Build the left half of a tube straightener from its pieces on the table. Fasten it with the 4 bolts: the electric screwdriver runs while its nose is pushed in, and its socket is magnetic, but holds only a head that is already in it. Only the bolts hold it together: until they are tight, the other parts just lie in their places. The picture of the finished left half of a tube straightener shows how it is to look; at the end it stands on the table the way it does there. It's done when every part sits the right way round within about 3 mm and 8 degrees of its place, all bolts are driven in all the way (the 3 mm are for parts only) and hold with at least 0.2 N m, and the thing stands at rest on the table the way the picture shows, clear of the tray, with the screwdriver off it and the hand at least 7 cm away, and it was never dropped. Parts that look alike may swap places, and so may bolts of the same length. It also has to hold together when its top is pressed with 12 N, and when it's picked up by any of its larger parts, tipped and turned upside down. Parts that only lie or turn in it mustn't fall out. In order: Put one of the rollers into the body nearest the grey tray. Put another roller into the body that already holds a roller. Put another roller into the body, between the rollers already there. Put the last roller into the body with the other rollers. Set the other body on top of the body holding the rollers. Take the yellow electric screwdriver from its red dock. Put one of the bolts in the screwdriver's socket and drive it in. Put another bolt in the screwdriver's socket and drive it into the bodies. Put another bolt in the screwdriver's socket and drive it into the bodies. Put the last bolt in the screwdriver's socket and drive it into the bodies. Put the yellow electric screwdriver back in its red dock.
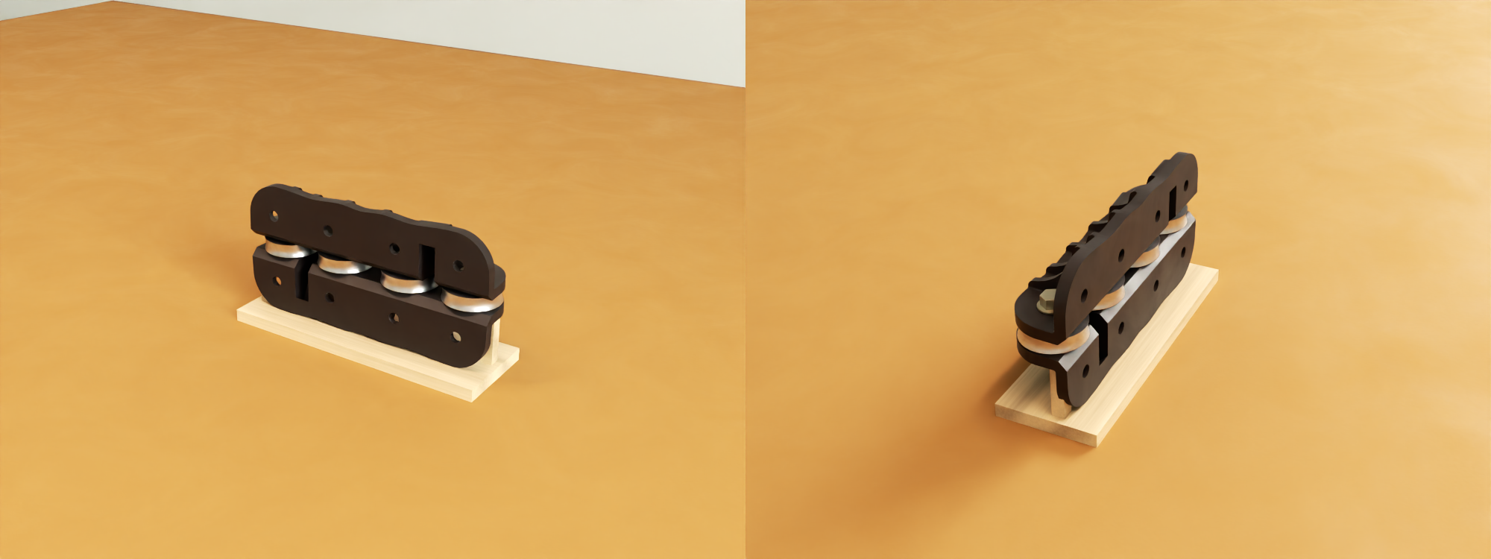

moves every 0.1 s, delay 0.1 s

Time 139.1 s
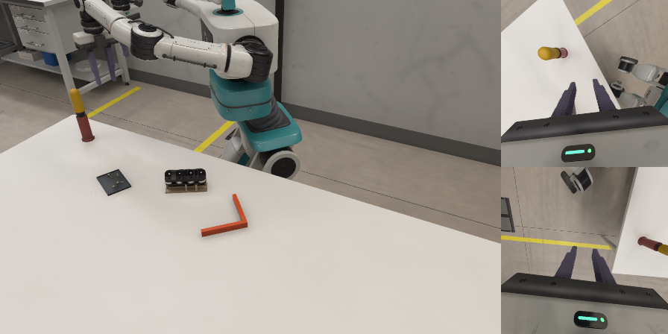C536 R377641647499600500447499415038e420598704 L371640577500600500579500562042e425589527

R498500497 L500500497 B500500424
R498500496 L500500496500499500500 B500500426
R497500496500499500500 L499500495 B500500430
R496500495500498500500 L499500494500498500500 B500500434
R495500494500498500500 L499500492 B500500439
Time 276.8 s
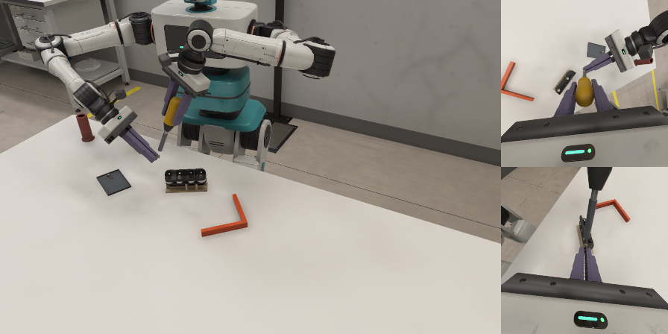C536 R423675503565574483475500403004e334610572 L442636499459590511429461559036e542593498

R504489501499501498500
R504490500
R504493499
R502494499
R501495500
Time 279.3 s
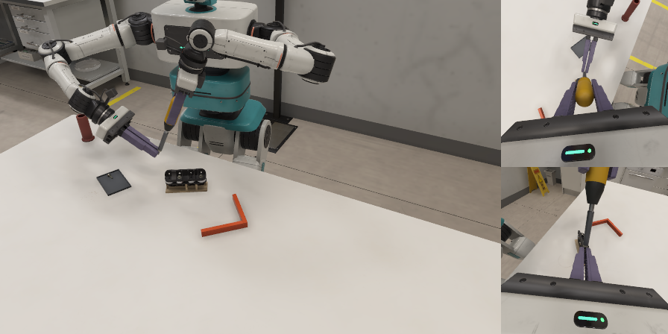C536 R427669503579557479474500403004e332617579 L442635499458590511497486599036e542597498

L500502501492517502500
L500501501493515501500
L500500500496508500500
hold
hold
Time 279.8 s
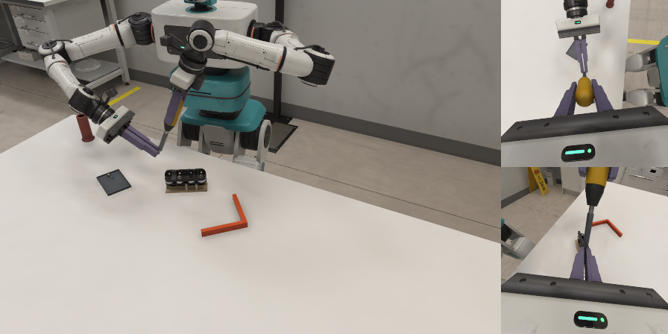C536 R427669503579557479474500403004e332617579 L442636499458590511524499597036e541598498

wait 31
R500500500500500500515
R500500500500500500511
hold
hold
L500500500500501500500
hold
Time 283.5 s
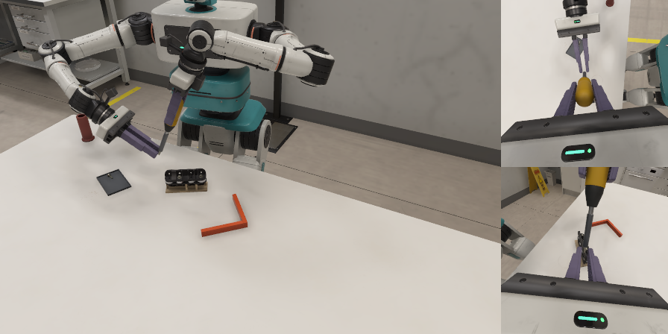C536 R427669503579557479474500403015e332617579 L442636499459591511524499597036e541598498

R499500501 L501498500500500500500
R494495502 L508497497500500497500
R486491503500501502500 L517498493500500493500
R476499503503504510500e494480508 L518507489501500484500
R468510503506508517500 L516517487502501476500
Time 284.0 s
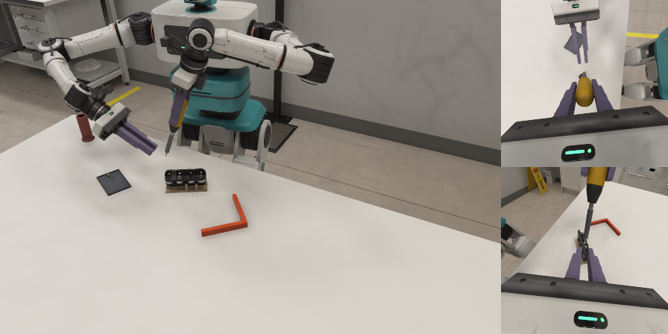C536 R422667503577560478472500404015e331616581 L447636497467594512524496597036e541597498

R464518503508510521500 L511523489501502476500
R463521504509511524500 L508523492500502482500
R463520505511511524500 L505519496500501490500
R461519506512512524500 L502514500
R461519507513512524500 L500508501
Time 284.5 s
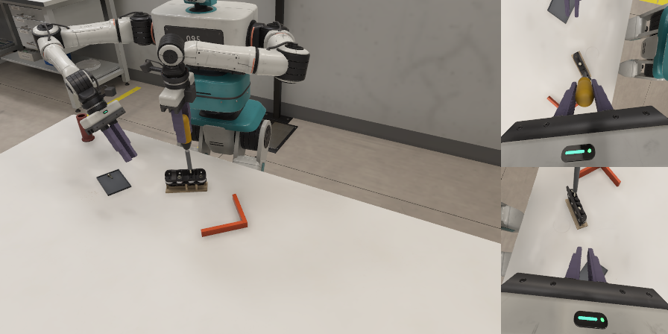C536 R399678506536591480452500412015e330602579 L451648493499599515524486596036e525595495

R463519507513511523500e512484476
R465521507513510520500 Le501496501
R469522507512509517500
R480523505509506512500
R490523503505503506500
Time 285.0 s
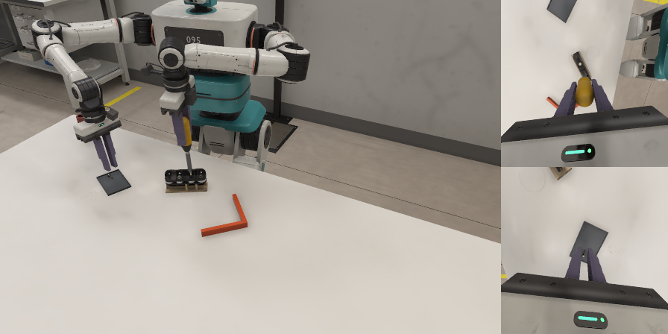C536 R382689510501600498437499422015e337598567 L451649493499599514524486596036e526595495

R496519502502501502500
R499513501
R501506500
hold
R500500500
